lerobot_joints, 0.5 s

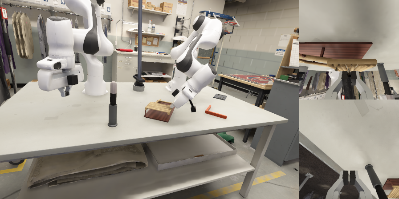R joints -30 12 14 129 -4 39 -66, 577 -506 171, 0 1 -100, -80 60 1, 3. L joints -8 42 37 111 16 44 -117, 556 27 83, -35 -46 -81, 79 -61 0, 6. Camera 1292 -425 406, -87 36 -33, 35 93 10
{"right_j1.pos": -29.8, "right_j2.pos": 12.4, "right_j3.pos": 14.0, "right_j4.pos": 129.1, "right_j5.pos": -4.4, "right_j6.pos": 39.2, "right_j7.pos": -66.1, "right_grip.pos": 3, "left_j1.pos": -8.1, "left_j2.pos": 41.6, "left_j3.pos": 36.7, "left_j4.pos": 111.1, "left_j5.pos": 15.8, "left_j6.pos": 43.9, "left_j7.pos": -117.1, "left_grip.pos": 8}

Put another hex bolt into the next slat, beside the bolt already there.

{"right_j1.pos": -29.7, "right_j2.pos": 12.4, "right_j3.pos": 13.9, "right_j4.pos": 129.1, "right_j5.pos": -4.7, "right_j6.pos": 39.2, "right_j7.pos": -65.8, "right_grip.pos": 8, "left_j1.pos": -8.1, "left_j2.pos": 41.8, "left_j3.pos": 36.5, "left_j4.pos": 111.1, "left_j5.pos": 15.6, "left_j6.pos": 43.8, "left_j7.pos": -117.2, "left_grip.pos": 4}
